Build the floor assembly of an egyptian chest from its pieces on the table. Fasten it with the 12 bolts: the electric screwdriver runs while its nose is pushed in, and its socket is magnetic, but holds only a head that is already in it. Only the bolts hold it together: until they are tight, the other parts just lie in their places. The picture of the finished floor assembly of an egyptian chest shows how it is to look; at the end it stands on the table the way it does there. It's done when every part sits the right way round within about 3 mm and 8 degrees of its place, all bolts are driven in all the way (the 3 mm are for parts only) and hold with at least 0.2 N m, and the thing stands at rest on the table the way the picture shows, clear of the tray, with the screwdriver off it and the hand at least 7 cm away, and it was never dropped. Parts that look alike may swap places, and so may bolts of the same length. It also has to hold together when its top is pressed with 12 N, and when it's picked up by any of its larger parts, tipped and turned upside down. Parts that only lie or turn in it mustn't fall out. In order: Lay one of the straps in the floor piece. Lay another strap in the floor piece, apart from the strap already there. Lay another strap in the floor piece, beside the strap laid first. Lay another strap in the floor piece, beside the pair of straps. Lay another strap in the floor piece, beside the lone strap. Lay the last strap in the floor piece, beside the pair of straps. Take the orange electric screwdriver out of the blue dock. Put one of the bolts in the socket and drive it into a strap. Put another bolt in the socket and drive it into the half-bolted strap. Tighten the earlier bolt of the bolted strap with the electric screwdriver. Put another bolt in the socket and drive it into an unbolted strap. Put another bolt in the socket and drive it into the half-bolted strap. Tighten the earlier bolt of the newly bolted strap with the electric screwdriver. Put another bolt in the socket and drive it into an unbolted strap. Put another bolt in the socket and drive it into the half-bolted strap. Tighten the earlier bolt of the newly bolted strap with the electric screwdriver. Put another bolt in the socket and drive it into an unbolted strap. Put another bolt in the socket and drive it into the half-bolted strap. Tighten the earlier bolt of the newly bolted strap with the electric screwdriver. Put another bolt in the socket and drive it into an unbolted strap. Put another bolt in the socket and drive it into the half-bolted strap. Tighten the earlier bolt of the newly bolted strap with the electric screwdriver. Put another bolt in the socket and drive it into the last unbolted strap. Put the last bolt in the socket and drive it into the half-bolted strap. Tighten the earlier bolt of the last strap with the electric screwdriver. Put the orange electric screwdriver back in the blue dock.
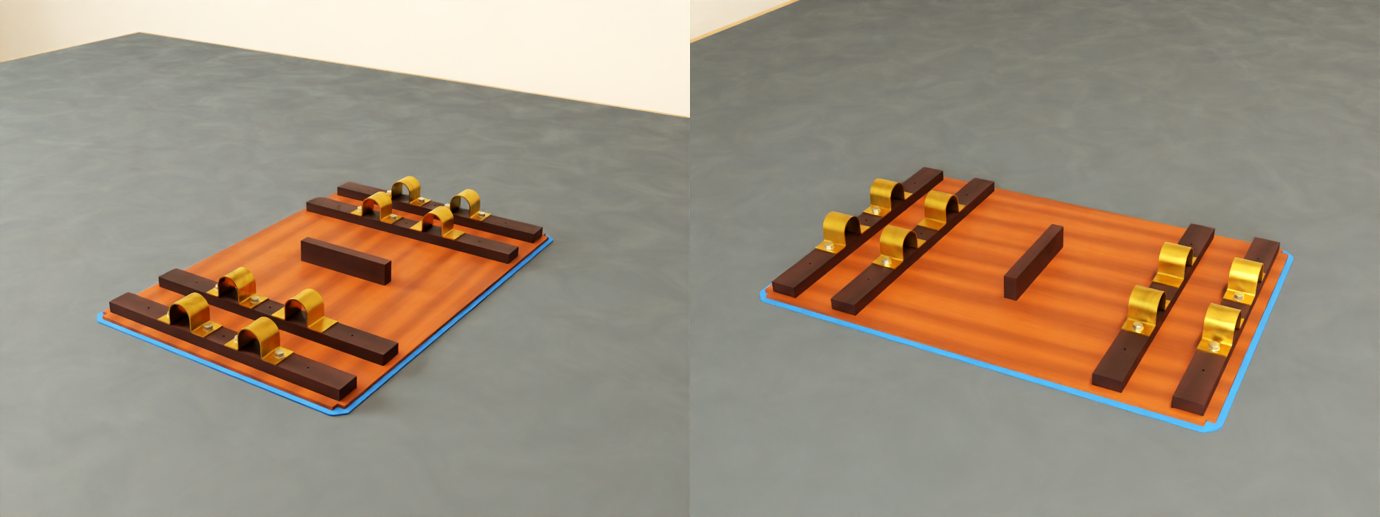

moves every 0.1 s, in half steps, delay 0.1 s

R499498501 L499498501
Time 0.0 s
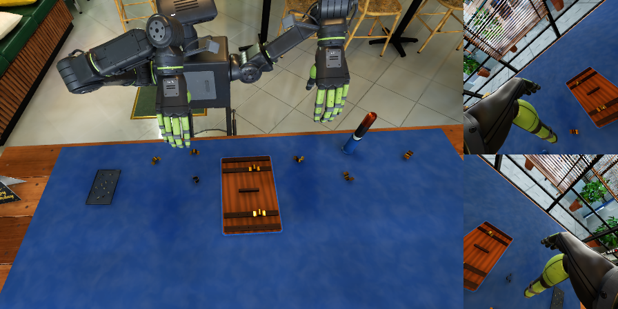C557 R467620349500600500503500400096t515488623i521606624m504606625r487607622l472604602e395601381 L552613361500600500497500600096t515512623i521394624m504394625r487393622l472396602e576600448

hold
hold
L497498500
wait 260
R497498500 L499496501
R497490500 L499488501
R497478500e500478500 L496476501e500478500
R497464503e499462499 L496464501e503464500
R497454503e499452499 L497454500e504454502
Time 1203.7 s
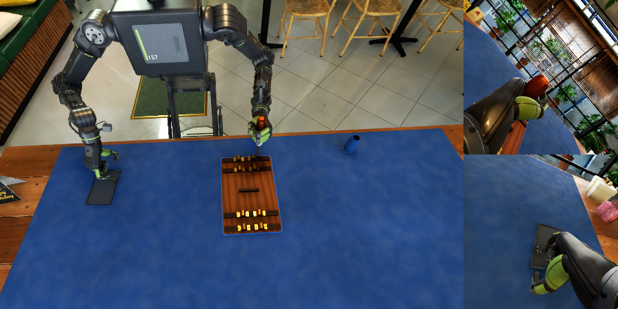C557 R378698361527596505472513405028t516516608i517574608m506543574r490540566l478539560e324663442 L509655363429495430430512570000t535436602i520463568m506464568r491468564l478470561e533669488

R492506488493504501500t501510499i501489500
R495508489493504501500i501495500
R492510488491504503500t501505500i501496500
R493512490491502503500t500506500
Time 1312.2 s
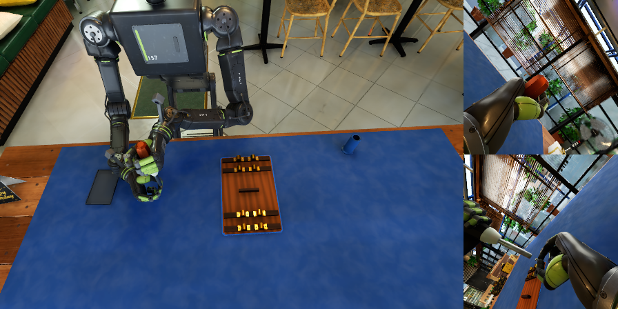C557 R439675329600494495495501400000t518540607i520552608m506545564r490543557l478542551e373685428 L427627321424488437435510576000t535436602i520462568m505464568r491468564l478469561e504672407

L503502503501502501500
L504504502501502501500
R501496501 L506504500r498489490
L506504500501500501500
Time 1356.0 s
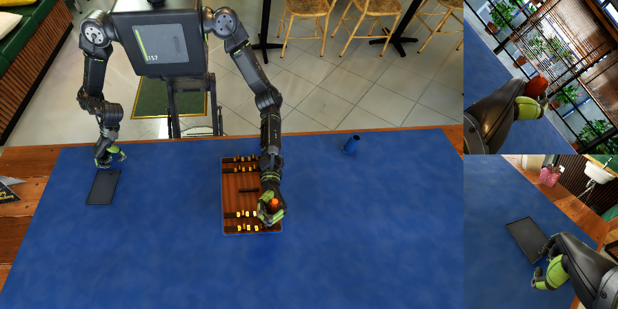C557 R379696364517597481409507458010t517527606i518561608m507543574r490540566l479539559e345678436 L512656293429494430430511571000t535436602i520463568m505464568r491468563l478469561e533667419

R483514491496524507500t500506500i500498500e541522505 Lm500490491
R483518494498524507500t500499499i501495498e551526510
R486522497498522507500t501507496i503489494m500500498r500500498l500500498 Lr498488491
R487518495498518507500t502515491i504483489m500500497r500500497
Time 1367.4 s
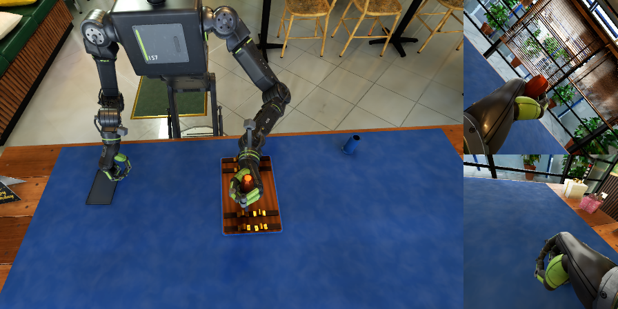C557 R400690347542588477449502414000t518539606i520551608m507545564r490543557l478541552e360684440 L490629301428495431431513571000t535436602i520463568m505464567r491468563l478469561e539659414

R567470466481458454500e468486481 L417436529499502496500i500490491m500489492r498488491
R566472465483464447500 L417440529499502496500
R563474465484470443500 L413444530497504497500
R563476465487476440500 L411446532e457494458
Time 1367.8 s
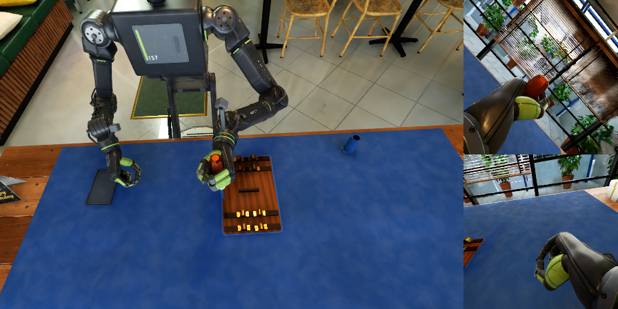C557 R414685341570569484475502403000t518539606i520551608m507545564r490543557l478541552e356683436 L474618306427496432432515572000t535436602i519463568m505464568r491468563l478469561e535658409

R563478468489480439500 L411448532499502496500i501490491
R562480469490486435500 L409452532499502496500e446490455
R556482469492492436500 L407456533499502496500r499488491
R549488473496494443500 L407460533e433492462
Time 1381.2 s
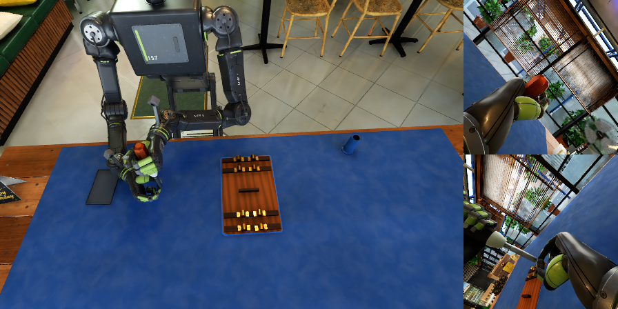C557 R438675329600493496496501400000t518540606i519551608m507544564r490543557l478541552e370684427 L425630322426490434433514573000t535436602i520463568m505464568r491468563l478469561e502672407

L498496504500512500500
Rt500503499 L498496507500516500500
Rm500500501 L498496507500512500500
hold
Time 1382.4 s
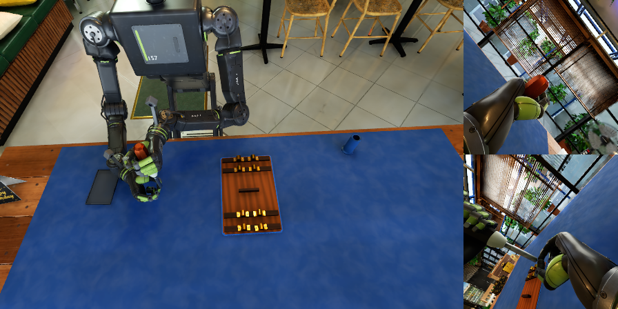C557 R438675329600493496496501400000t518540606i520550607m507544564r490542557l478542552e370684427 L426631322428490431430514570000t535436602i520463568m505464568r491468563l478469561e501673407

Rt501503498 L498492507500510500500
L498490504
L500488503
L500484503
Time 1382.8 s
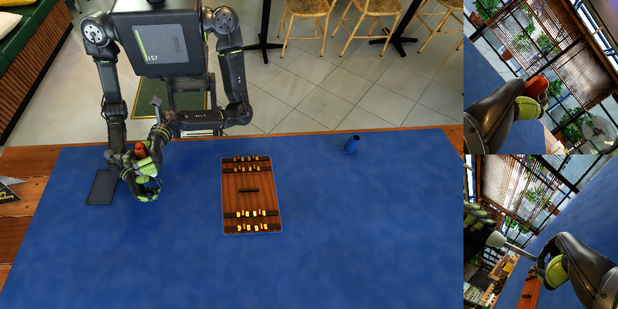C557 R438675329600493496496501400000t518540606i520550607m507544564r490542557l478541552e370684427 L425630323424489436435514575000t535436602i520463568m506464568r491468563l478469561e503672407

L501482501
L501484501
hold
hold
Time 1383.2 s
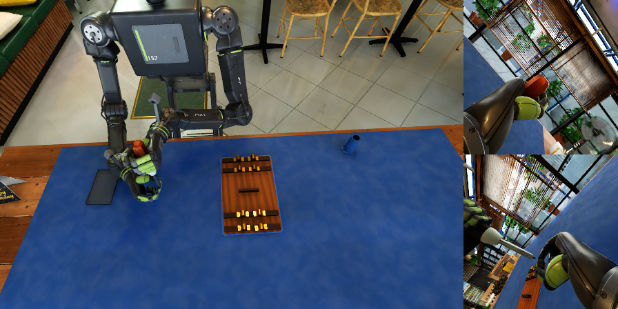C557 R438675329600493496496501400000t518540606i520550607m507544564r490542557l478541552e370684427 L425627323424489436435514575000t535436602i520463568m506464568r491468563l478469561e503671406

hold
hold
hold
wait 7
L500496503500500497500
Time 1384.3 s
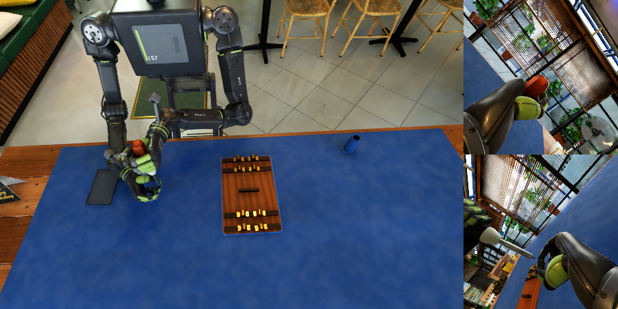C557 R438675329600493496496501400000t518540606i520550607m507544564r490542557l478541552e370684427 L425627323424489436435514575000t535436602i520463568m506464568r491468563l478469561e503671406

Le506494494
hold
hold
hold
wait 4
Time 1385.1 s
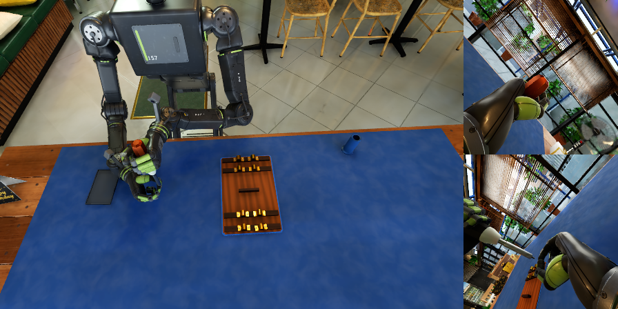C557 R438675329600493496496501400000t518540606i520550607m507544564r490542557l478541552e370684427 L425627323424489436435514575000t535436602i520463568m506464568r491468563l478469561e503671405

hold
hold
hold
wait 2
Lr498488492
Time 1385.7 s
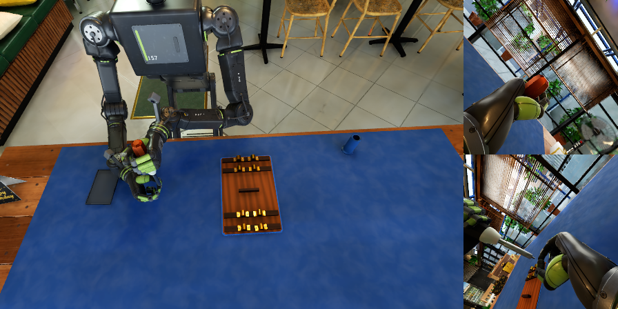C557 R438675329600493496496501400000t518540606i520550607m507544564r490542557l478541552e370684427 L425627323424489436435514575000t535436602i520463568m506464568r491468563l478469561e503671405

hold
hold
Lr499488491
hold
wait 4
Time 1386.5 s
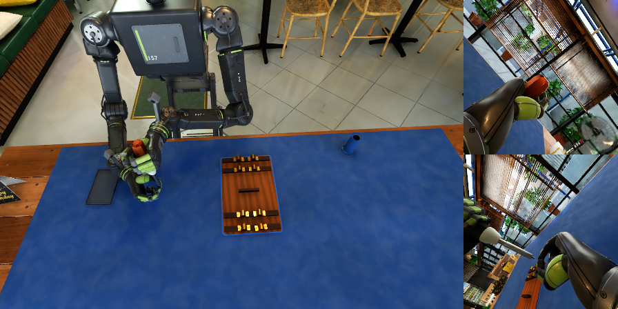C557 R438675329600493496496501400000t518540606i520550607m507544564r490542557l478541552e370684427 L425627323424489436435514575000t535436602i520463568m506464568r491468563l478469561e503671405

hold
hold
hold
hold
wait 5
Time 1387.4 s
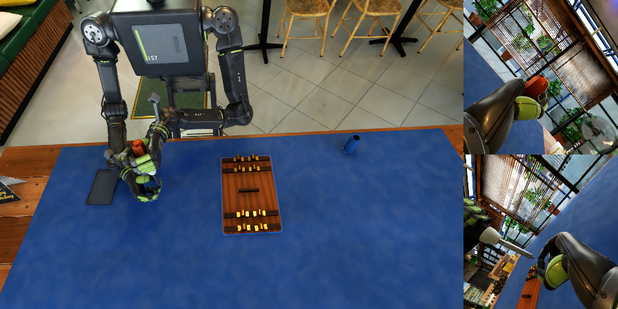C557 R438675329600493496496501400000t518540606i520550607m507544564r490542557l478541552e370684427 L425627323424489436435514575000t535436602i520463568m506464568r491468563l478469561e503671405

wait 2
R499498501i500498499 L503494500
R494498503t500501500i500501500m500499504r500499502l500500501e490498498 L506490497
R489498503t500496501i499507501m499499509r500499504l501498505 L514488486501500499500
R482498504500500503500t500495501i499509501m499500506r500498508l501498507 L528488468
R479498504500498508500m500500503 L541492450501500499500e529478481
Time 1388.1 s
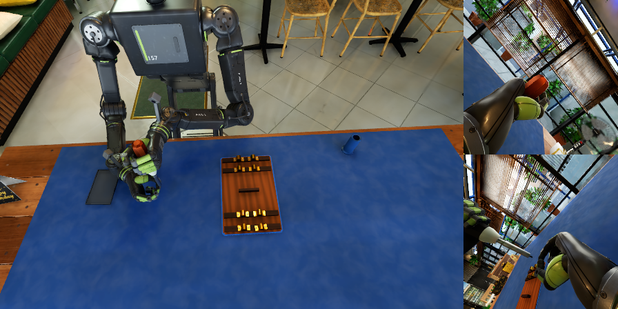C557 R437675329600493495496501400000t518540606i519552607m507543568r490541559l478541553e368684427 L426626321424490436435514575000t535436602i520463568m506464568r491468563l478469561e504670404

R479496501500494514500m500500502r500499505l500499503 L555500439
R480494500499492523500m500500503r500500502 L567506434503500497500r498489490e523490498
R483492500499492528500l500500501 L572510437e525490501
R487490501498490532500m500500502 L575514442
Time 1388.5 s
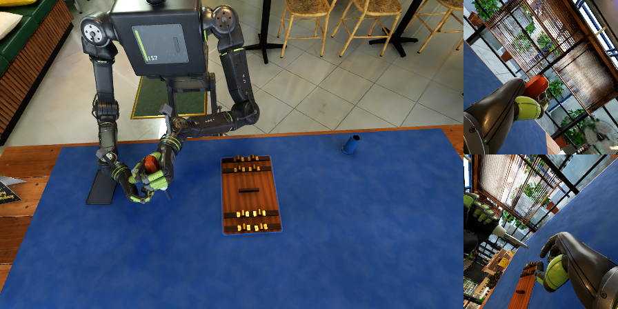C557 R433675329600504499499500400001t518535607i518559608m506543572r490540566l479539559e360681425 L438626308424491436435514575000t535436602i520463568m506464568r491468563l478469561e510667402

R487492501499488534500e444460462 L582516450503498500500r499488491e528494504
R486492500499490534500 L585520458504498499500
R486492500499492531500 L586524465
R492492500499492525500 L588524471
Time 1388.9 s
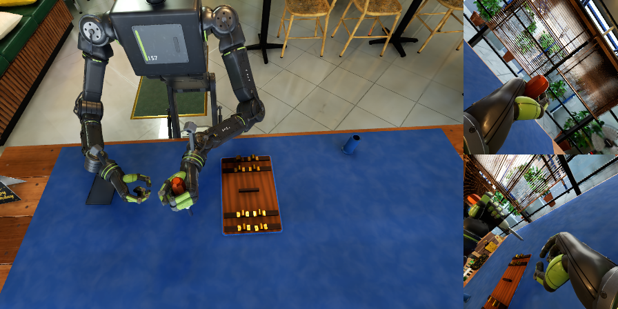C557 R429675328595531507507500400001t518535607i518559608m506543574r490540566l479539560e347671417 L457631295424492435435513575000t535436602i520463568m506464568r491468563l478469561e518665404

R494494500500494517500 L590528481503500497500
R496496501498496510500 L592530487
R500496503500498506500 L592532492503498500500
L592536498504498499500
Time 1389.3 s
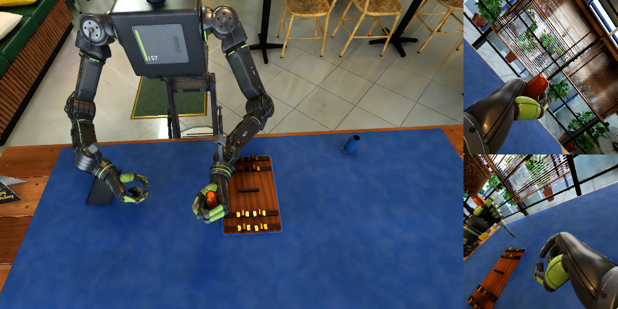C557 R427675328590541510510501401001t518535607i518559608m506543574r490540566l479539560e345669414 L474637291424493435435513575000t535436602i520463568m506464568r491468563l478469561e525664407

L589534504
L586534509
L576536513
L559536513l499490487
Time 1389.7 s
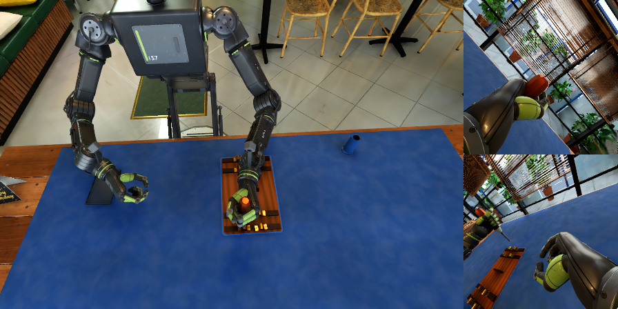C557 R428675328590542510511502401001t518535607i518559608m506543574r490540566l479539560e345668414 L494646291424494435435512575000t535436602i520462567m506464567r491468563l478469560e532664413

L537534509501500499500
L517528506
L504518504
L498508504m499490492
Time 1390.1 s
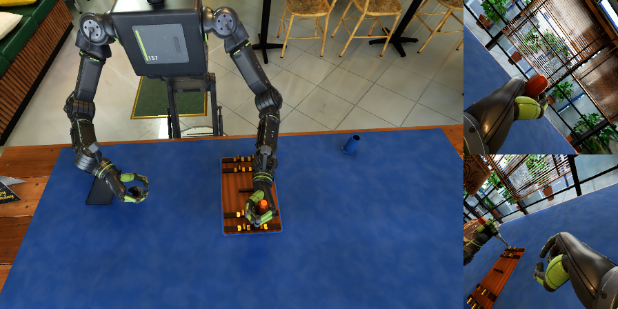C557 R428675328590542510511502401001t518535607i518559608m506543574r490540566l479539560e345668414 L503654293424494435435511575000t535435602i520461568m506463567r491468563l478469560e533666417

L497500503l499490488
Li501491491
L499498501
hold
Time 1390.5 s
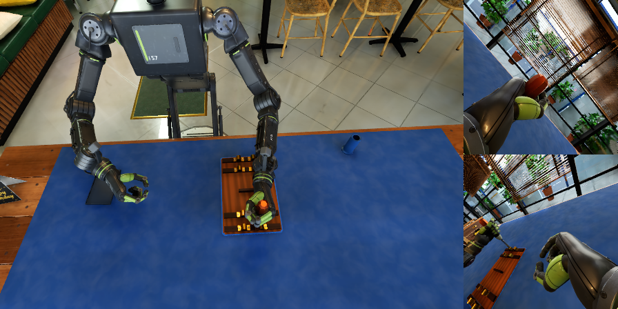C557 R428675328590542510511502401001t518535607i518559608m506543574r490540566l479539560e345668414 L503655293424494435435511575000t535435602i520461568m505464567r491467563l478469560e532667417

hold
Li501491490
hold
Lr498488492
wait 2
Li501492490
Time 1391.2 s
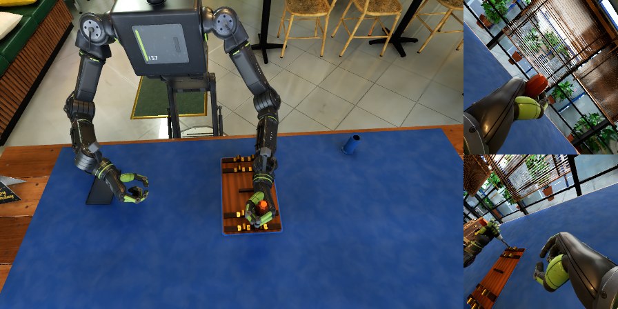C557 R428675328590542510511502401001t518535607i518559608m506543574r490540566l479539560e345668414 L503656293425494435434511575000t535435602i520462567m505464567r491467563l478469560e531667417

hold
hold
hold
Lm500490493
hold
hold
Ll500490488
hold
hold
hold
Li500492489m499490493
hold
Ll499490488
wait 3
Lr498489492
hold
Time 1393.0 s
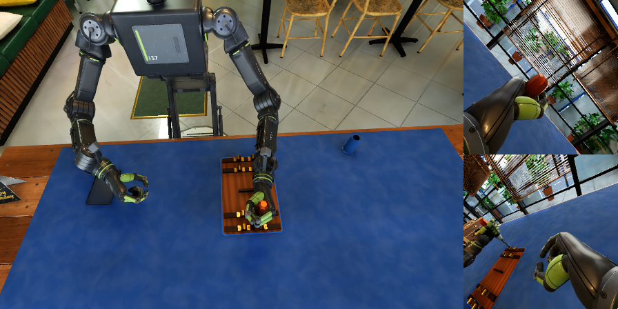C557 R428675328590542510511502401001t518535607i518559608m506543574r490540566l479539560e345668414 L503656293425494435434511575000t535435602i520462567m505463567r491467563l478469560e531667417

hold
hold
Lm500490492
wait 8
Ll499490489
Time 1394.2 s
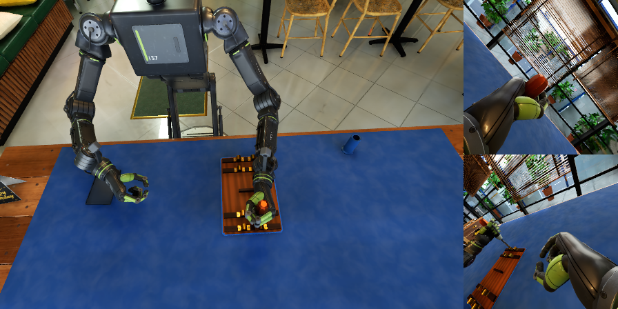C557 R428675328590542510511502401001t518535607i518559608m506543574r490540566l479539560e345668414 L503656293425494435434511575000t535435602i520462567m506464567r491467563l478469560e531667417

Lm499490493
hold
hold
Li501492489
hold
hold
Ll500490488
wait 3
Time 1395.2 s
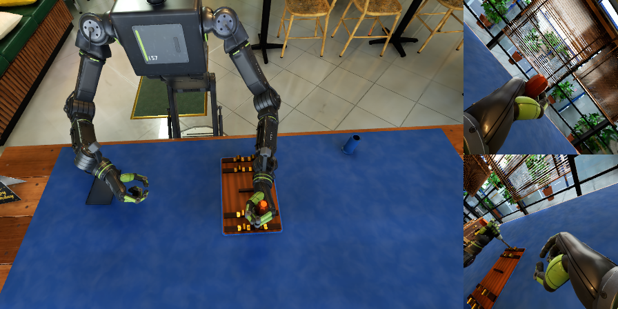C557 R428675328590542510511502401001t518535607i518559608m506543574r490540566l479539560e345668414 L503656293425494435434511575000t535435602i520462567m505463567r491467563l478469560e531667417

Lm500490492
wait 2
L499498501r499489492
L499502501
L499504501
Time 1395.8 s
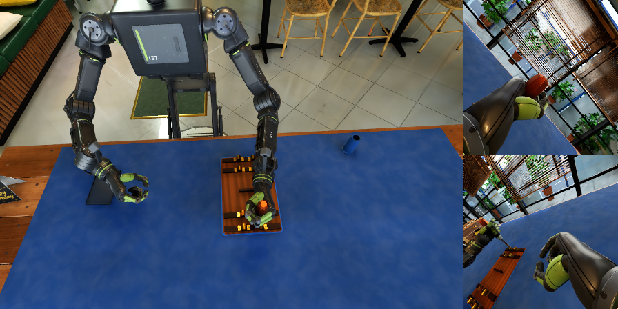C557 R428675328590542510511502401001t518535607i518559608m506543574r490540566l479539560e345668414 L503656293425494435434511575000t535435602i520462567m506464567r491467563l478469560e531667417

L500508500
L500508500l499491488
L500508500
L499504501
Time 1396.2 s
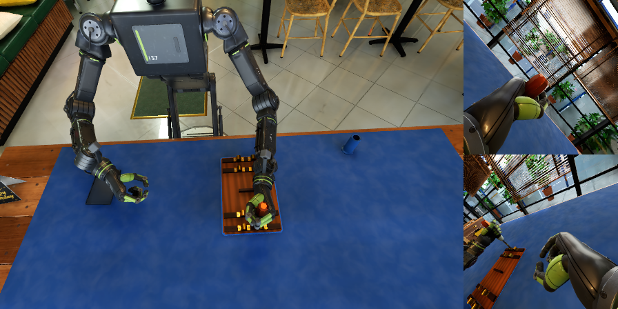C557 R428675328590542510511502401001t518535607i518559608m506543574r490540566l479539560e345668414 L503658292424494435435511575000t535435602i520462567m506464567r491467563l478469560e530668417

L499502501
L500500500
hold
L500496503
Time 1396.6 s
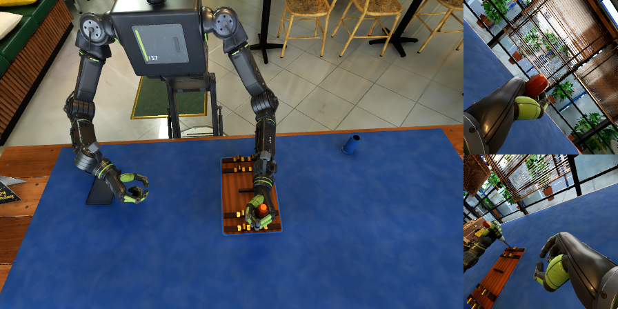C557 R428675328590542510511502401001t518535607i518559608m506543574r490540566l479539560e345668414 L504660292425494435434511575000t535436602i520462567m506464567r491467563l478469560e529669417

L498498504
L498498504
L496498504
L496496501
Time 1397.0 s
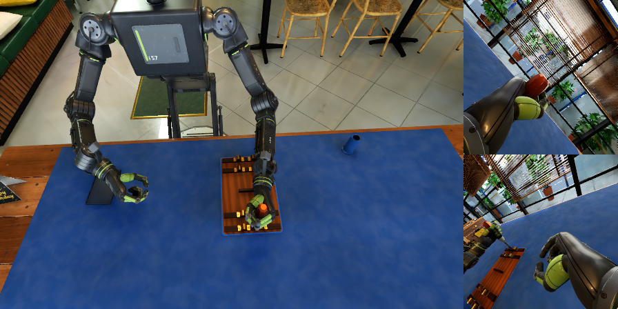C557 R428675328590542510511502401001t518535607i518559608m506543574r490540566l479539560e345668414 L503660292425494435434511575000t535436602i520462567m506464567r491467563l478469560e529669417

Li500492489
L497496500
L497498500
Ll500490488
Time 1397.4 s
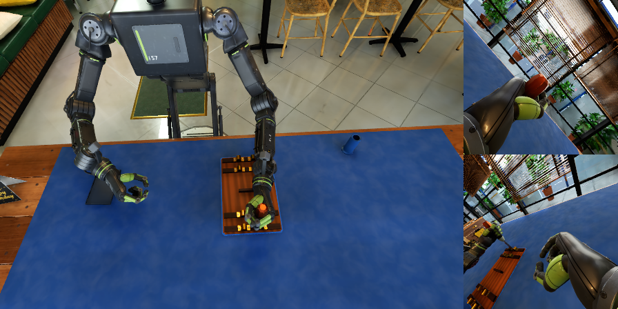C557 R428675328590542510511502401001t518535607i518559608m506543574r490540566l479539560e345668414 L503660292425494435434511575000t535436602i520462567m506464567r491467563l478469560e528669417

L499498501r498489491
L498498504
L500498506
L500498506
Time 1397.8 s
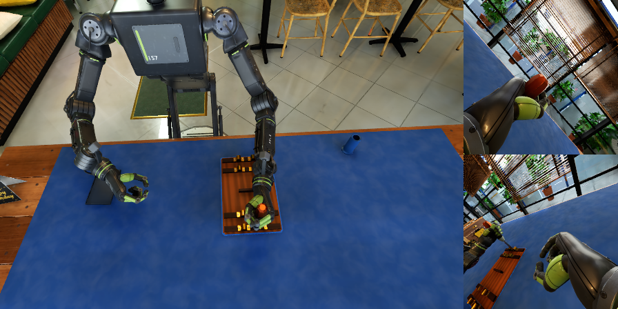C557 R428675328590542510511502401001t518535607i518559608m506543574r490540566l479539560e345668414 L503660292424495435435512575000t535436602i520462567m506464567r491468563l478469560e529669417

L500498506
L498498507
Li501492489
L498492504
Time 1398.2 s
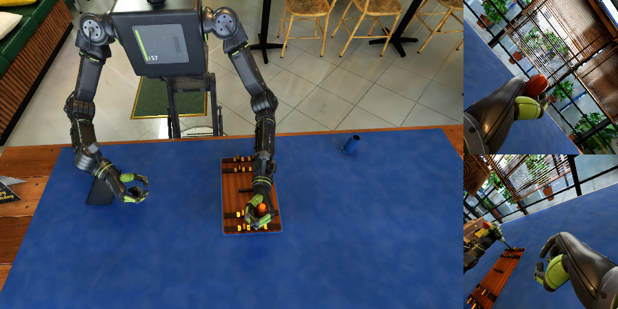C557 R428675328590542510511502401001t518535607i518559608m506543574r490540566l479539560e345668414 L503660293424494435435511575000t535436602i520462567m506464567r491468562l478469560e529669418

Lm499490493
Lr498488492
L499496501
L499498501
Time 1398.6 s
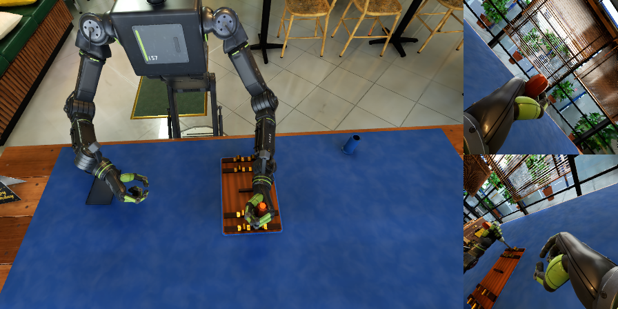C557 R428675328590542510511502401001t518535607i518559608m506543574r490540566l479539560e345668414 L503660293424494435435511575000t535436602i520462567m505464567r491467563l478469560e529669418

Lm500490493
hold
hold
hold
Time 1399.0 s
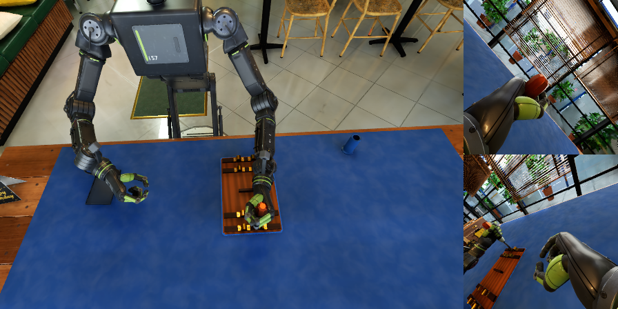C557 R428675328590542510511502401001t518535607i518559608m506543574r490540566l479539560e345668414 L503660293424494435435511575000t535436602i520462567m505464567r491467563l478469560e529669418

hold
hold
Ll499491488
hold
hold
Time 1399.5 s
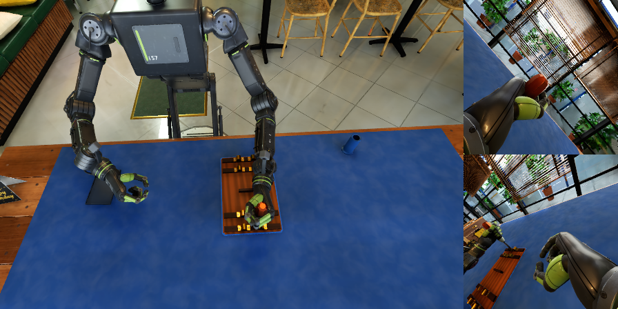C557 R428675328590542510511502401001t518535607i518559608m506543574r490540566l479539560e345668414 L503660293424494435435511575000t535436602i520462567m505464567r491467563l478469560e529669418

hold
hold
Lr499489492
hold
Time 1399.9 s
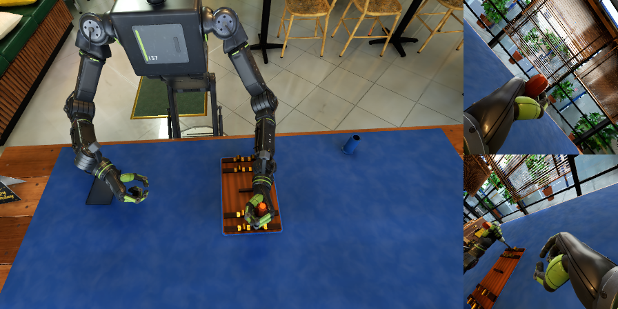C557 R428675328590542510511502401001t518535607i518559608m506543574r490540566l479539560e345668414 L503660293424494435435511575000t535436602i520462567m505464567r491467563l478469560e529669418

hold
Ll500490488
hold
hold
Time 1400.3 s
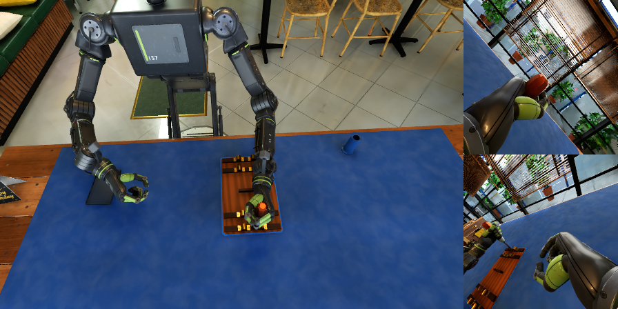C557 R428675328590542510511502401001t518535607i518559608m506543574r490540566l479539560e345668414 L503660293424494435435511575000t535436602i520462567m506464567r491467563l478469560e529669418

hold
hold
hold
L500498500
